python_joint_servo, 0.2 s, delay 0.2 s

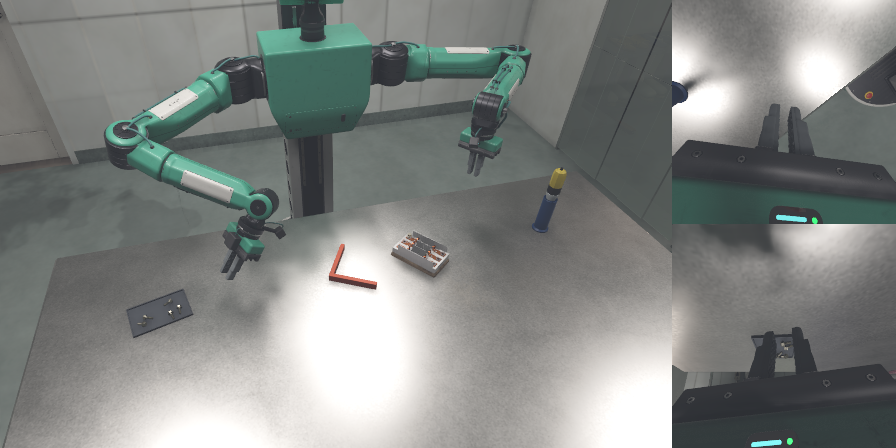R joints 87 50 -105 109 -125 98 128, 579 -355 65, 20 -55 -81, 91 41 -5, 20. L joints 81 81 -79 125 90 -92 -11, 435 401 154, 0 0 -100, -81 -58 1, 11. Torso joints 558. Base. Camera 1457 -287 943, -74 19 -65, 25 97 -1
right.servo_j([1.522, 0.867, -1.839, 1.907, -2.174, 1.712, 2.228])
right.gripper.move(0.020)
left.servo_j([1.416, 1.416, -1.387, 2.184, 1.569, -1.608, -0.187])
left.gripper.move(0.011)
torso.move(0.558)
base.move(0.000, 0.000, 0.000)

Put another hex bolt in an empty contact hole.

right.servo_j([1.508, 0.986, -1.919, 1.889, -2.424, 1.694, 2.191])
left.servo_j([1.414, 1.416, -1.389, 2.183, 1.566, -1.606, -0.187])
